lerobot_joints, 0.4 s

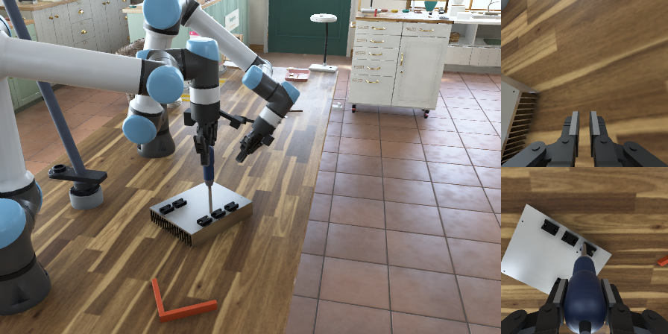R joints 26 2 101 102 90 26, 447 -84 259, 0 -2 -100, 0 -100 2, 34. L joints -9 16 113 92 76 -32, 450 287 81, -53 -34 -78, 17 86 -49, 11. Camera 802 -1122 781, -20 87 -46, 97 22 0
{"right_j1.pos": 25.9, "right_j2.pos": 2.2, "right_j3.pos": 100.6, "right_j4.pos": 102.1, "right_j5.pos": 90.1, "right_j6.pos": 25.9, "right_grip.pos": 40, "left_j1.pos": -9.2, "left_j2.pos": 15.8, "left_j3.pos": 112.7, "left_j4.pos": 91.7, "left_j5.pos": 75.5, "left_j6.pos": -32.1, "left_grip.pos": 12}

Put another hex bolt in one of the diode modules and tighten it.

{"right_j1.pos": 26.0, "right_j2.pos": 2.3, "right_j3.pos": 100.4, "right_j4.pos": 101.8, "right_j5.pos": 90.2, "right_j6.pos": 25.9, "right_grip.pos": 28, "left_j1.pos": -19.2, "left_j2.pos": 9.0, "left_j3.pos": 119.6, "left_j4.pos": 100.8, "left_j5.pos": 83.5, "left_j6.pos": -52.6, "left_grip.pos": 12}
